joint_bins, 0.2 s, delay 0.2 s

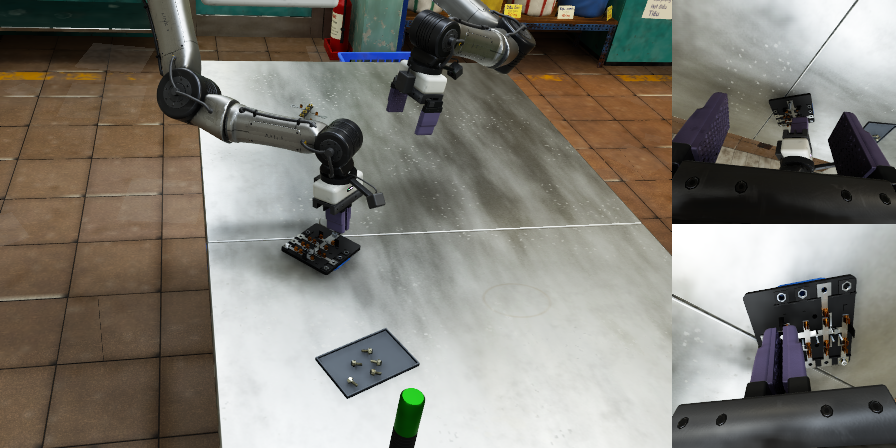R joints 42 -4 -59 69 32 -89 13, 513 88 69, 8 7 -99, 67 -74 0, 4. L joints 31 53 -38 130 67 -101 -14, 385 247 233, 5 -14 -99, 95 31 0, 94. Torso joints 405. Base. Camera 1595 -203 867, -79 21 -58, 19 98 9

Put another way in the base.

128 124 128 115 127 136 125 0 128 128 128 128 128 128 128 255 128 128 128 128
